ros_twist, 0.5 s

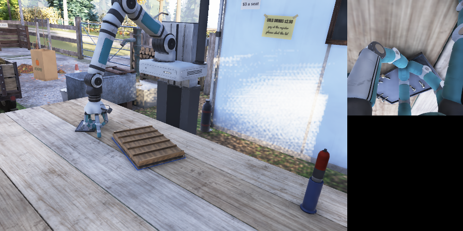R 552 4 768, 0 0 -100, 73 -69 0, 2, tips 0 -8 132, 102 -33 138, 7 9 134, -7 6 133, -102 -33 138. Base. Camera 1206 1059 1293, -72 -60 -34, -65 75 5

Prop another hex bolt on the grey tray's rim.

twist: {linear: {x: -0.002, y: 0.000, z: -0.004}, angular: {x: 0.00, y: 0.00, z: 0.00}}
gripper: {position: 0.000}
thumb: {thumb_x: 0.000, thumb_y: 0.000, thumb_z: 0.000}
index: {index_x: 0.000, index_y: 0.000, index_z: 0.000}
middle: {middle_x: 0.000, middle_y: 0.000, middle_z: 0.000}
ring: {ring_x: 0.000, ring_y: 0.000, ring_z: 0.000}
little: {little_x: 0.000, little_y: 0.000, little_z: 0.000}
cmd_vel: {linear: {x: 0.000, y: 0.000}, angular: {z: 0.000}}
